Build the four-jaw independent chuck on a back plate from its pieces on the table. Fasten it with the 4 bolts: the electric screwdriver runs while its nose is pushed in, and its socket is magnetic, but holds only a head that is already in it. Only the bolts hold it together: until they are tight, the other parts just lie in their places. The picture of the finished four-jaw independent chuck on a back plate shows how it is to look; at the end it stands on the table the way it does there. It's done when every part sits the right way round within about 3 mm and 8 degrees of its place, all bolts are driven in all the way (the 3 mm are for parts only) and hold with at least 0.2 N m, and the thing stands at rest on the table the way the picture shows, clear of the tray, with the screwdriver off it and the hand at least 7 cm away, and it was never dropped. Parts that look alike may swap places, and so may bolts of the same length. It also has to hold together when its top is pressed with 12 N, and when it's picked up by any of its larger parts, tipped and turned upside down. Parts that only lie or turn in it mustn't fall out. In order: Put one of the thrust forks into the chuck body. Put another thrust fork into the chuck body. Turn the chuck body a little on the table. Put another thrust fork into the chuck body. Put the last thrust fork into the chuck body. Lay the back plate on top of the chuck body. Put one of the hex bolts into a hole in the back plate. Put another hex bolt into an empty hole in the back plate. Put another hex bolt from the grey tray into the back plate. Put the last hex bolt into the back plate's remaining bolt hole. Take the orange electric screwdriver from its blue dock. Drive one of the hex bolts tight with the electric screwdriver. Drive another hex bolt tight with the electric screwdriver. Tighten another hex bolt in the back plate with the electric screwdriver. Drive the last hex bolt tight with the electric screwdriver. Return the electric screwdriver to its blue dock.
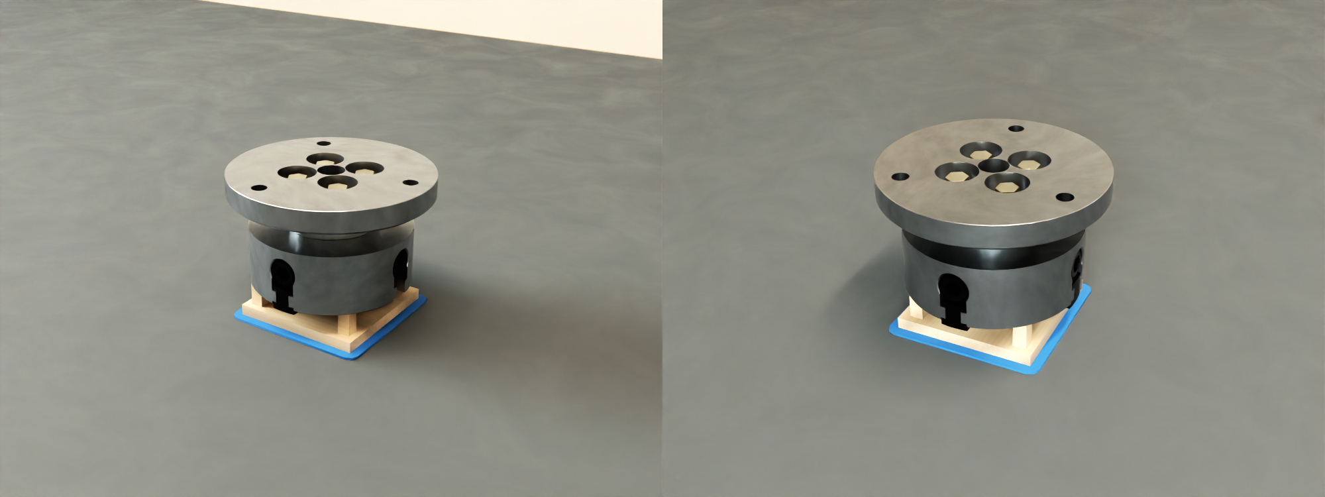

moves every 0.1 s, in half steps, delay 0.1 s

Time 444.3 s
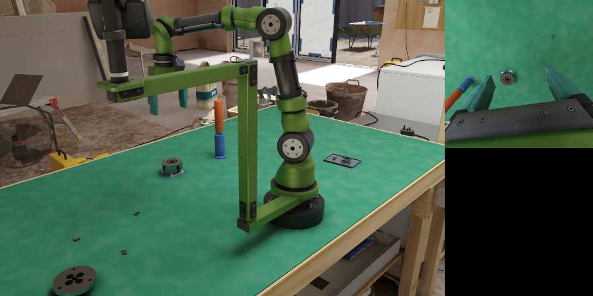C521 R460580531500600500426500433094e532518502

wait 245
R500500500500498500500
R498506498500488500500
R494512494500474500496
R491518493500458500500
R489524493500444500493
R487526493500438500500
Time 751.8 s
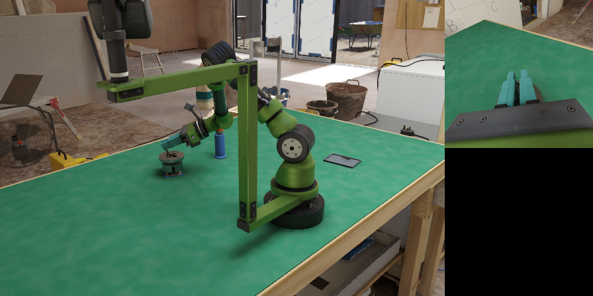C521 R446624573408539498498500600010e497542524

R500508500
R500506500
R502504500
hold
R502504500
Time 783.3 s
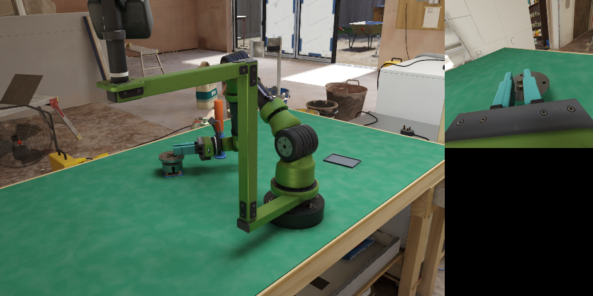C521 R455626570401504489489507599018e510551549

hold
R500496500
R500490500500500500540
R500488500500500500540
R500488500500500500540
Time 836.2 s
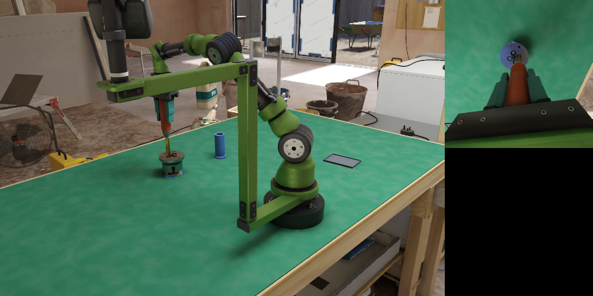C521 R450601574500600500418500558033e501535515

hold
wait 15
R500502500
R500490500
R502478500
R504468498
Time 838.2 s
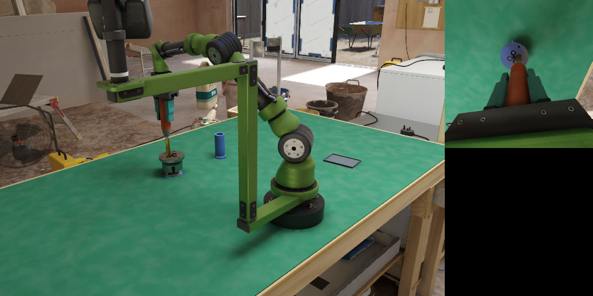C521 R450600574500600500419500558033e501535515

R511470493
R523488484
R527500482
R521504484
R511506491
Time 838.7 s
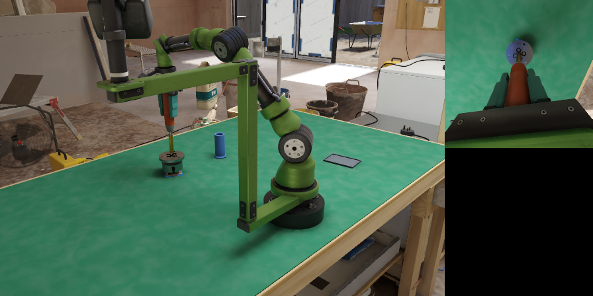C521 R454596571500600501419500558033e505531512

R506508496
R502506498
hold
hold
hold
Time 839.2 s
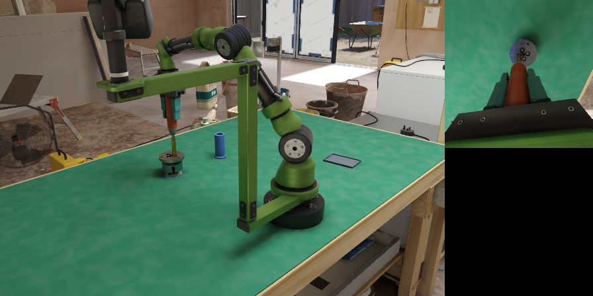C521 R456597570500600500419500558033e507530511

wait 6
R500500500
R500504502
R500508502
R500512500
R500508500
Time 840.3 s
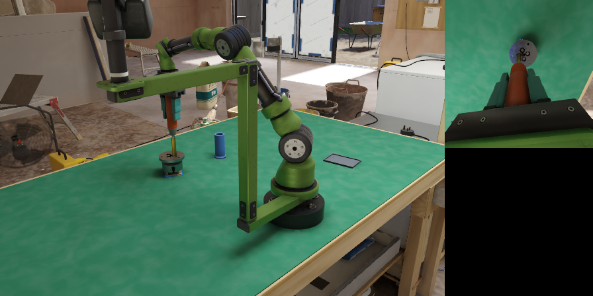C521 R456598570500600500419500558033e506530511

R500508498
hold
hold
R500506500
hold
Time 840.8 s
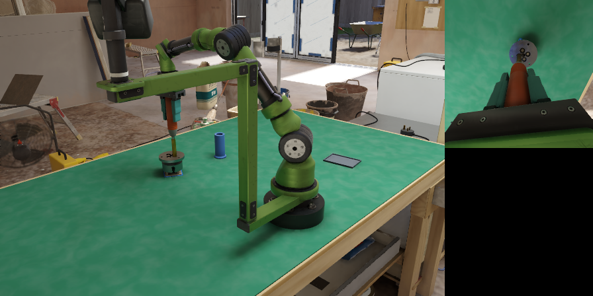C521 R456599570500600500419500558033e506530511

R500506502
hold
R500506500
hold
R500506500
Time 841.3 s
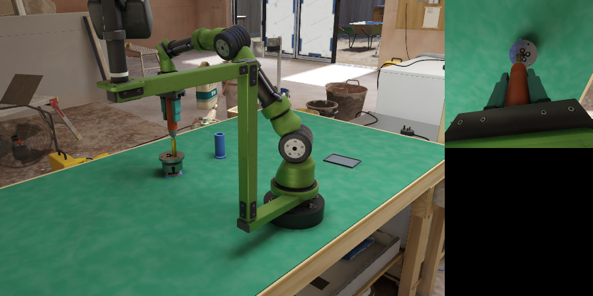C521 R456599570500600500419500558033e506530511

hold
hold
R500506500
hold
R500506500
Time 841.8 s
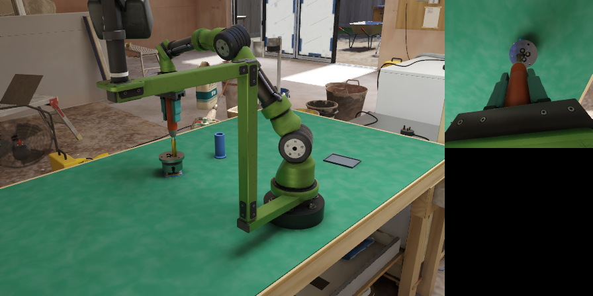C521 R456599570500600500419500558033e506530511

hold
R498508500
hold
R500508498
hold
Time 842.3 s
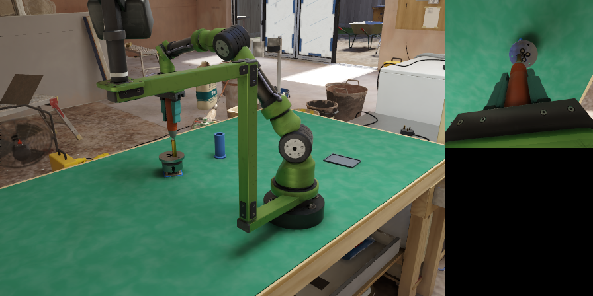C521 R456600570501600500419501558033e506530512

hold
R500506500
hold
hold
hold
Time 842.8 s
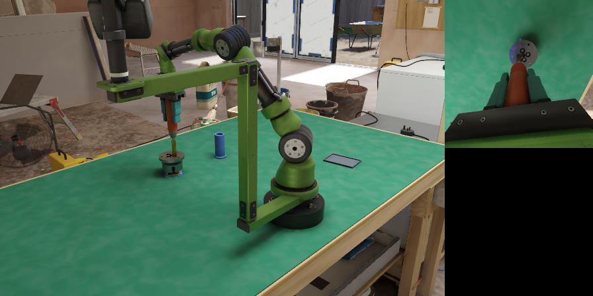C521 R456600570500600500419500558033e506530511

R498508500
hold
hold
R500508500
hold
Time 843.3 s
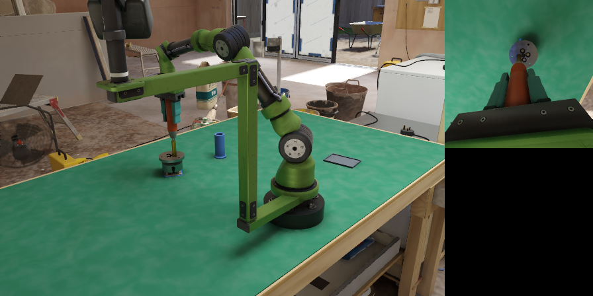C521 R456601570501600500419501558033e506530511

hold
hold
R500508500
hold
hold
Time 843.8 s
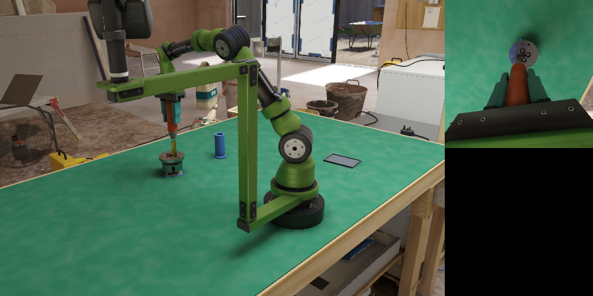C521 R456601570500600500419500558033e506530511

hold
hold
hold
hold
hold
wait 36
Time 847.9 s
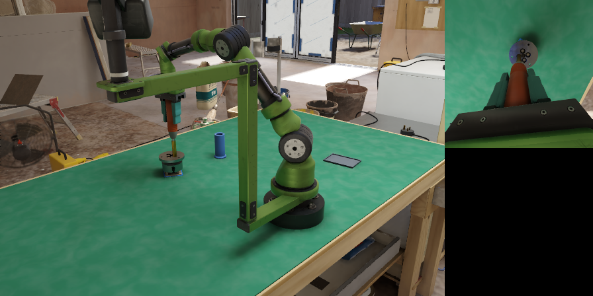C521 R456601570500600500419500558033e506530511

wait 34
R498504500
R498496500
R500486500
R500476500
R500460502
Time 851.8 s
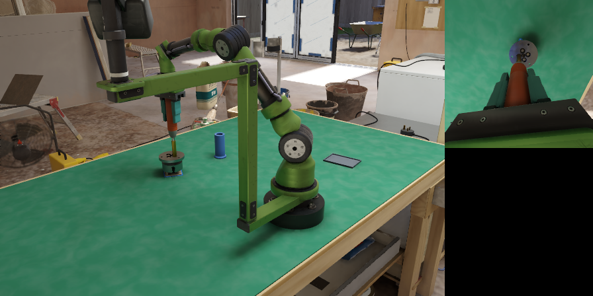C521 R456600570500600500419500558033e506530511

R509452513500502500500
R525452532500504500500
R542464555500508500500
R558476572500512500500
R564482575500514500500
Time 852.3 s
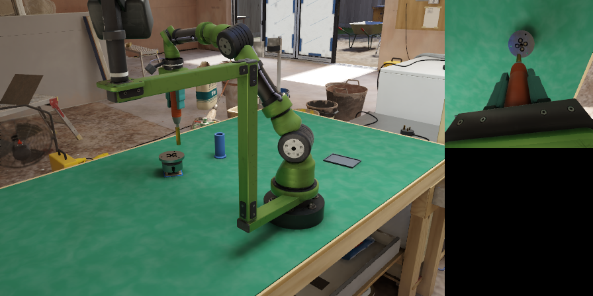C521 R461589577500600500421500561033e508530515

R566484571500514500500
R569484563500512500500
R573482557500512500500
R572484555500512500500
R572490555500512500500
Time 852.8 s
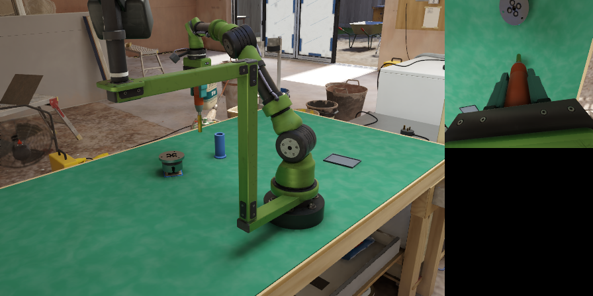C521 R480584595500600500429500570033e512531525

R566506545502510500500
R553522532502508500500e503506514
R531536518
R513548507500502498500
R502556502
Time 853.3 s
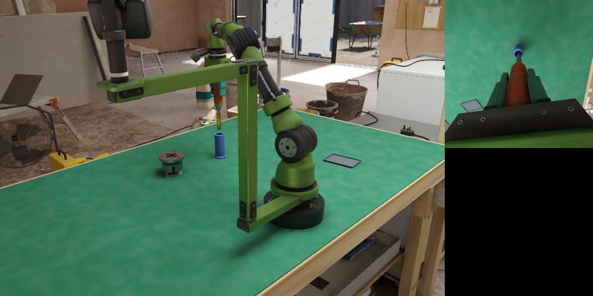C521 R496588606500600500435500576033e514533530

R498558500
R500556500
R502550498
R498540498
R496528498
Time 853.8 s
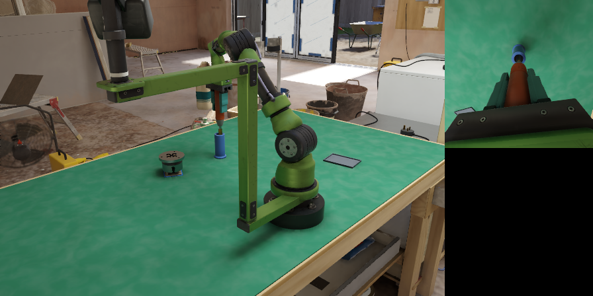C521 R496604606500600500436500576033e512534531

R498522498
R500518498
R498516498
R500512500
hold
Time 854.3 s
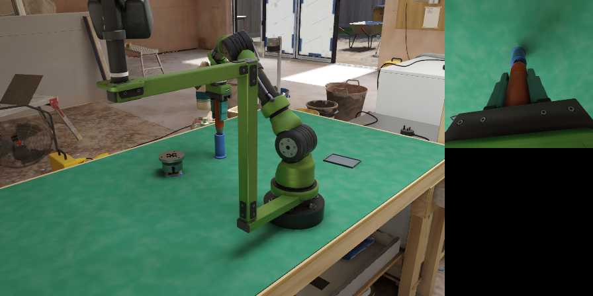C521 R496611606500600500435500576033e510536532

hold
R500498500
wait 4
R500500500
R500504500
R500506498
R502506500500500500531
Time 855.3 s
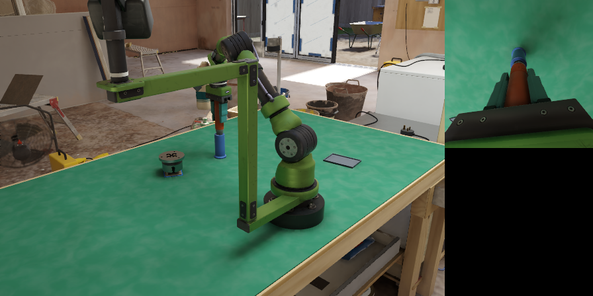C521 R496613606500600500435500576033e510536532

hold
hold
hold
hold
hold
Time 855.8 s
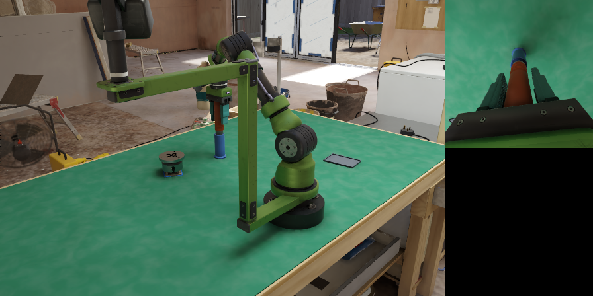C521 R496613606500600500435500576054e510536532

hold
R500494498
R498482496
R498462498
R498444500
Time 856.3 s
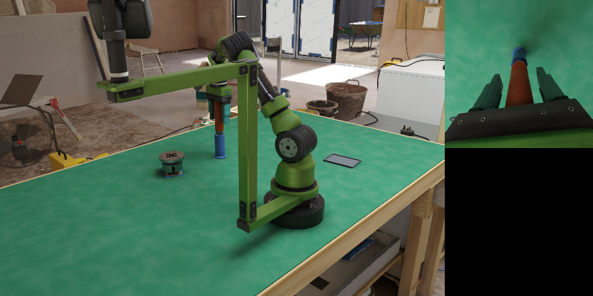C521 R496612605500600500435500576064e510535531

R498434500
R500430500
R502438500
R502450500
R500466500
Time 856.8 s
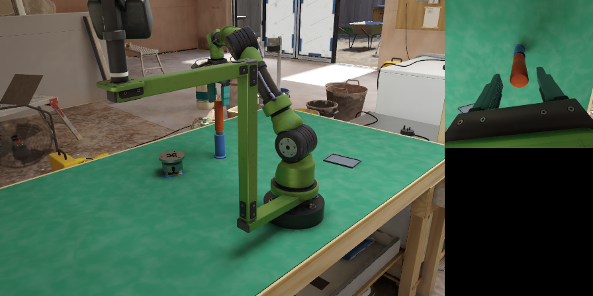C521 R496594606500600500435500576064e514533530

R500480502
R500490502
hold
hold
hold
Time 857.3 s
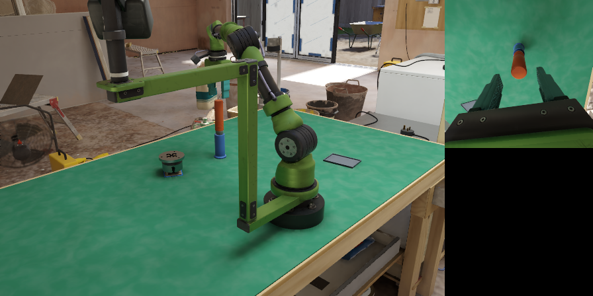C521 R496589606500600500435500576064e514533530

hold
hold
hold
hold
hold
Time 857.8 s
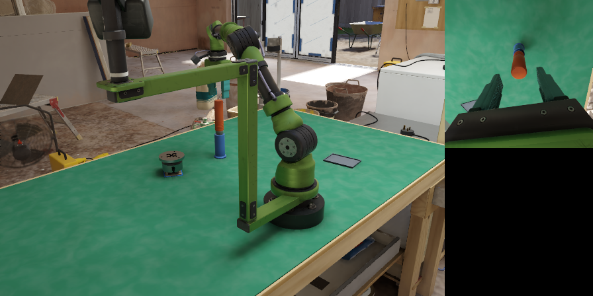C521 R496589606500600500435500576064e514533530

hold
hold
hold
hold
hold
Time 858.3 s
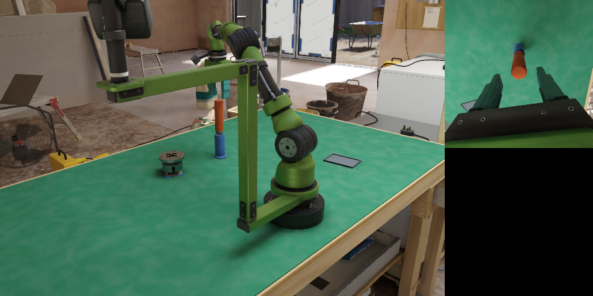C521 R496589606500600500435500576064e514533530

done
